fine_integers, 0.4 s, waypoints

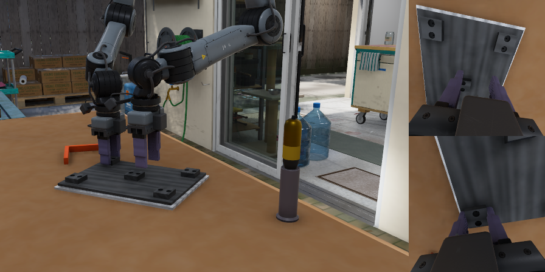R 339 19 31, 0 0 -100, 89 45 0, 38. L 352 225 81, 0 0 -100, 90 45 0, 52. Base. Camera 905 1049 400, -64 -72 -26, -75 66 1
33934,1936,3113,16451,26731,-56,3769,35176,22468,8052,-16511,-26669,11,5164,0,0,0

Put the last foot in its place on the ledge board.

34097,2075,2859,16449,26725,-53,2771,35157,22453,8051,-16511,-26669,8,5164,3,10,0
